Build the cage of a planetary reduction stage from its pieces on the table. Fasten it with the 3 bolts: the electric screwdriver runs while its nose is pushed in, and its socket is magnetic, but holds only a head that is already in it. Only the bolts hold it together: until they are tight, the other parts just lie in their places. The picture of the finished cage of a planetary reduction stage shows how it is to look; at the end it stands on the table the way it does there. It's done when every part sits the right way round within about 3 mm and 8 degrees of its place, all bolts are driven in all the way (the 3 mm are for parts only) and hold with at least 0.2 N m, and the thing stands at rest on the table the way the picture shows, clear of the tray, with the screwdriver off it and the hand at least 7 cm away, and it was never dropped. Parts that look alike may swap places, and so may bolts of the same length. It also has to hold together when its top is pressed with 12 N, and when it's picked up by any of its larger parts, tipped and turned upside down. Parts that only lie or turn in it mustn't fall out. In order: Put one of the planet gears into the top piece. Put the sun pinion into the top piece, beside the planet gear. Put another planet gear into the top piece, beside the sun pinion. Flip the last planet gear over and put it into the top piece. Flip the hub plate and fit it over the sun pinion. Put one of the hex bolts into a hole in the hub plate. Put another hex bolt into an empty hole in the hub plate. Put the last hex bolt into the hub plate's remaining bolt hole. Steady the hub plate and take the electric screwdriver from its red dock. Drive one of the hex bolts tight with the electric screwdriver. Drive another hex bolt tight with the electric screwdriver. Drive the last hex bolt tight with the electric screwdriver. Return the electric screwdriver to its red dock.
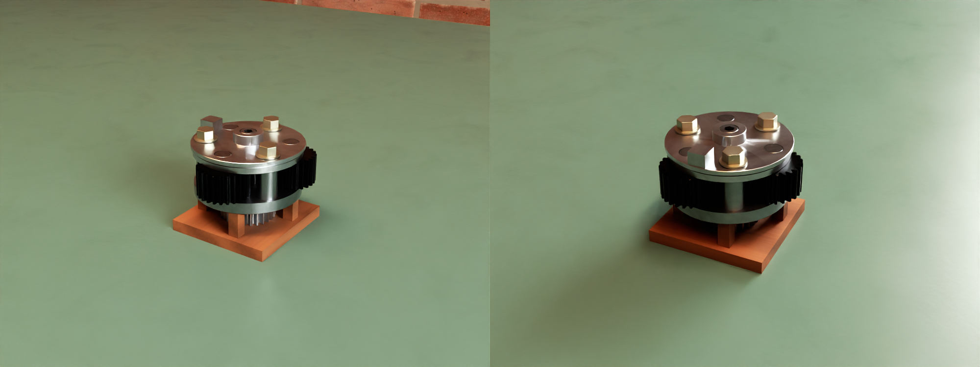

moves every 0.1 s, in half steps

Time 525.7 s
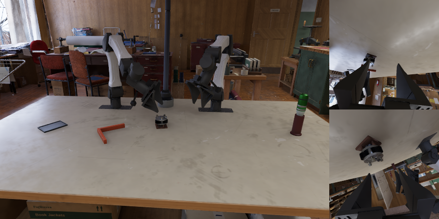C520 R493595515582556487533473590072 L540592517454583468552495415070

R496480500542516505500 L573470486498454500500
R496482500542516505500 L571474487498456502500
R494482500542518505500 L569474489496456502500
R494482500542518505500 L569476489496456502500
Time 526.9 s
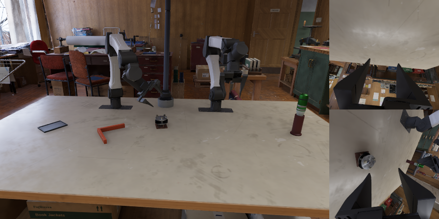C520 R490585513574567508562428531072 L580580510495579439598494484070

R493492488539522507500 L579480484494456500500
R495496486539522507500 L583482484494456500500
R495502486541522507500 L585482484494456500500
R497508488541522507500 L589482481494454500500
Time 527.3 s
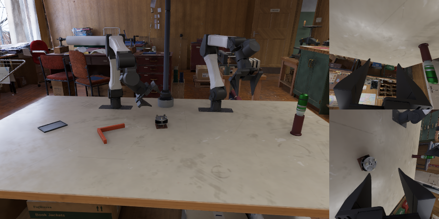C520 R489584510572568514568427504072 L596577507512577438599494512070

R497512490541520507500 L591482481492456501500
R497516492541520507500 L599484481492456499500
R498516494539520507500 L603484480492456499500
R500518494539520507500 L609484478492456499500
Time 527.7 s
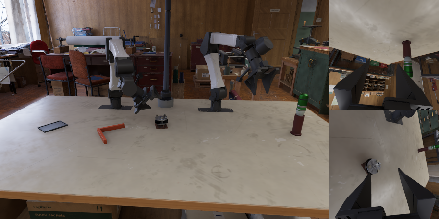C520 R489587509571567522570433477072 L613574503530574440592495539070

R500518496539520509500 L612486475490456499500
R500518496541520509500 L610488474490460499500
R500516496541520509500 L605492476490464499500
R502518496541520509500 L589496477492472499500
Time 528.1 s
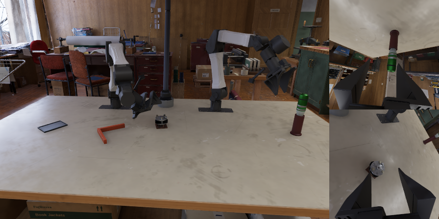C520 R488591508570565530570446453072 L634572499545571445579497561070

R502518498539518509500 L573500478494478498500
R502516498539518509500 L551500482496484498500
R500516498539518511500 L535500487496488498500
R500518500541518511500 L519500493
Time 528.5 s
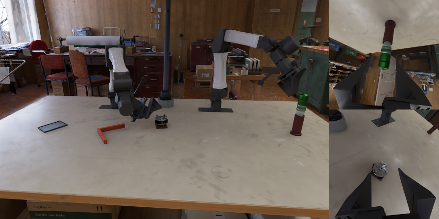C520 R488594508570561537566465434072 L644572496551569449572499570070

R500518500541518511500
R502518500539518511500
R502516500535516511500
R502512500531514510500
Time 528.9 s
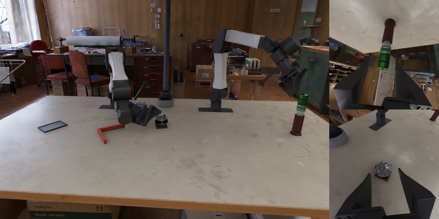C520 R488598508569557544560488421072 L645572495552569449571499570070

R502510500527512508500
R502506500521508506500
R502504500512506503500
R502502500508504501500
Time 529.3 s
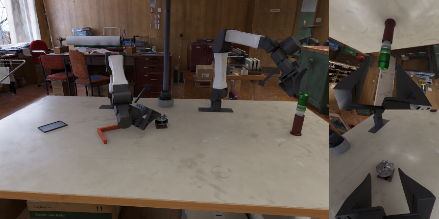C520 R489599508569554547556500417072 L645572495552569449571499570070

hold
hold
hold
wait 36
R500500498502502500503
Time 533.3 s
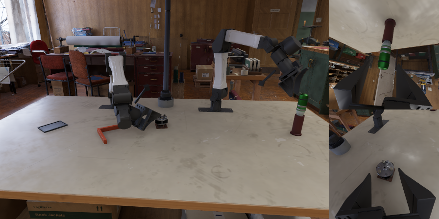C520 R489600508570554548556502417072 L645572495552569449571499570070

R502502500502500500500
R506506504504498500497
R513510507504498500500
R517514511504496500500
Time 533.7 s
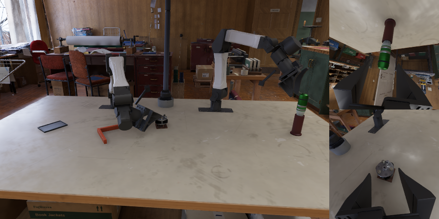C520 R490601509569553549557503418072 L645572495552569449571499570070

R521518512504494498500
R521518512506494498500
R519514511504494498500
R513510507502496500503
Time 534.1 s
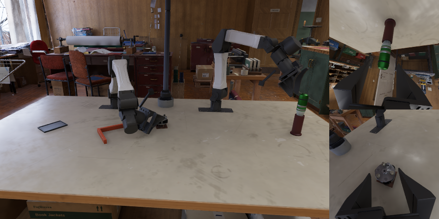C520 R493604511567552554560505420072 L645572495552569449571499570070

R508506503
R504502502500500498497
hold
R502502500500500500497
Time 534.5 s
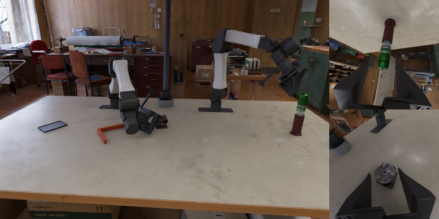C520 R494605512567552554561505421072 L645572495552569449571499570070

hold
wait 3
R500500500500500500503
hold
R500502500500500500497
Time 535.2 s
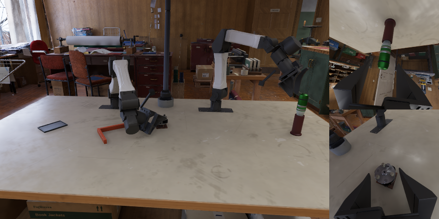C520 R494605512567552554560505421074 L645572495552569449571499570070

hold
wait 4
R502500500500500500503
hold
hold
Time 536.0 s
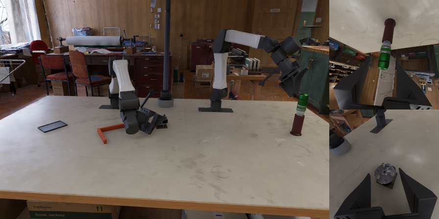C520 R494605512567552554561505421075 L645572495552569449571499570070

R500502498500500500497
hold
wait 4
R500500500502500500503
hold
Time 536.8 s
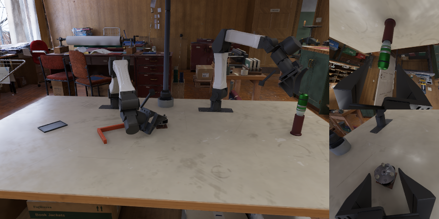C520 R494605511567551554560505420072 L645572495552569449571499570070

hold
hold
R500500502500500500503
R500500502500500498503
R500500500500500498497
